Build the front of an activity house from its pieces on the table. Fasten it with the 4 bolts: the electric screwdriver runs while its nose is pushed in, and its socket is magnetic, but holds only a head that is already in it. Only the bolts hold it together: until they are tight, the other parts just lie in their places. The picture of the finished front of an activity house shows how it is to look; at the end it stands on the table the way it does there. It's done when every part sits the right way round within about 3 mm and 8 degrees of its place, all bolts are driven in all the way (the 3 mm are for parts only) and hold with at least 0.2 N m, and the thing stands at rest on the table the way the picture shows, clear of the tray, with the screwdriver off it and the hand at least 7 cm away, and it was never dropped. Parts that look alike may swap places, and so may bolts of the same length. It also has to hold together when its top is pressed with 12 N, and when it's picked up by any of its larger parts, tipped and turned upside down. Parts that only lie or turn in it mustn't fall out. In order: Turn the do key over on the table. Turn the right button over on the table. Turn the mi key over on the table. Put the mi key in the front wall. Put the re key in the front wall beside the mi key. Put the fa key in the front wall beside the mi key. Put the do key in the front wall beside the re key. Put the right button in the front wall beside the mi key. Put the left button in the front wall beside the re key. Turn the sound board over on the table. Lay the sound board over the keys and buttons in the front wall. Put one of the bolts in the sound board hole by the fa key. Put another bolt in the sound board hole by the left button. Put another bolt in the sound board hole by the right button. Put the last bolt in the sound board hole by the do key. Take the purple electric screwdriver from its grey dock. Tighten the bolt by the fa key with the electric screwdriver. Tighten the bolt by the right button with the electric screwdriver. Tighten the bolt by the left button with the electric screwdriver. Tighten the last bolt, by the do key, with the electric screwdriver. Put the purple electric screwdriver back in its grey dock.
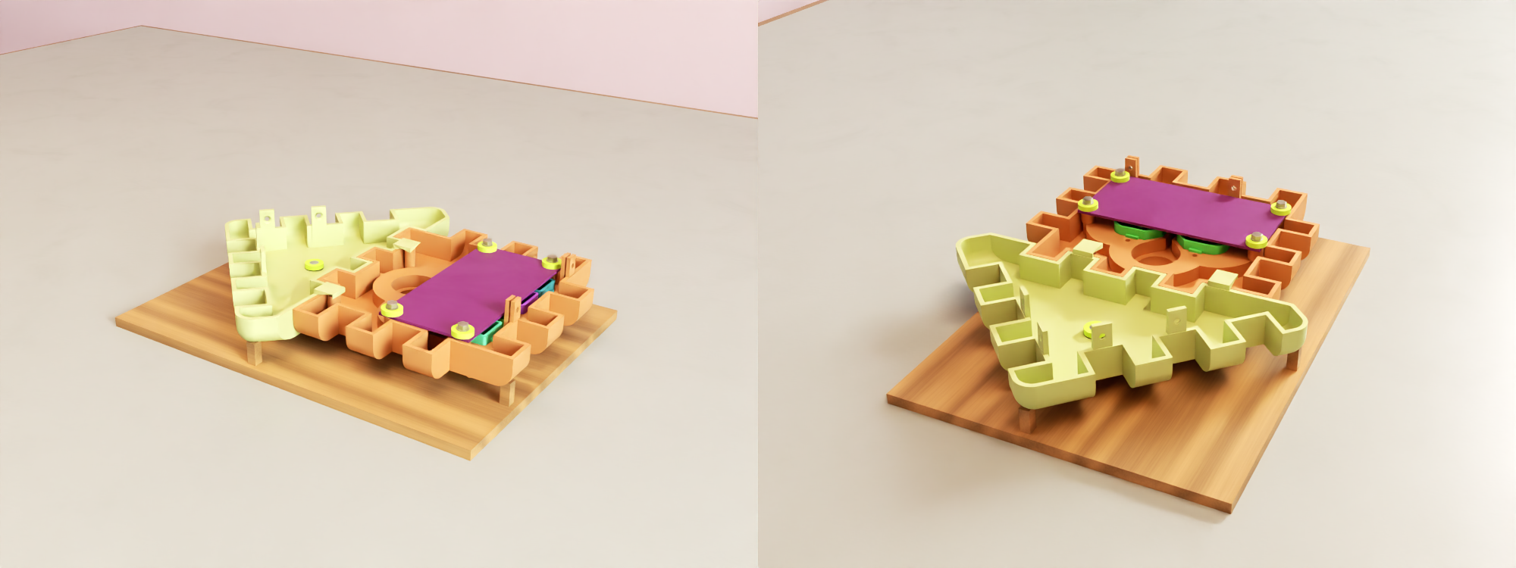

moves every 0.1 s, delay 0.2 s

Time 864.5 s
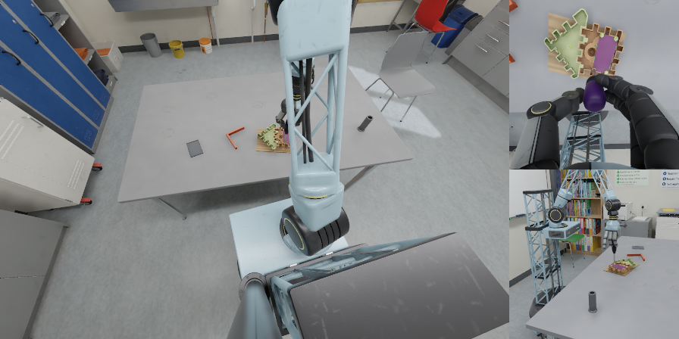C561 R544670408501600501600499509027t500474675i530509677m500524677r470595676e516517333

hold
hold
hold
hold
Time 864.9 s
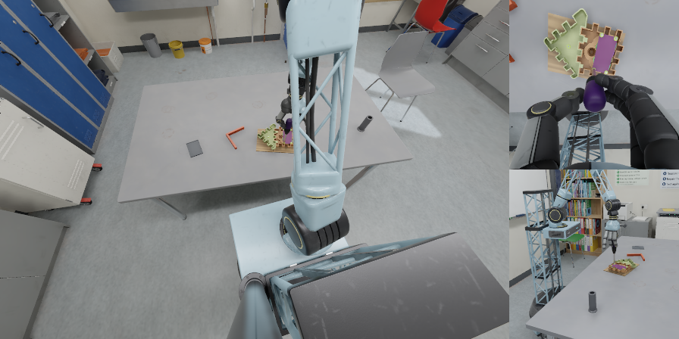C561 R544670408501600501600499509027t500474675i530509677m500524677r470595676e519516333

R501505500
R501504504497500500500
R502503508494500501500
R503503513490500501500
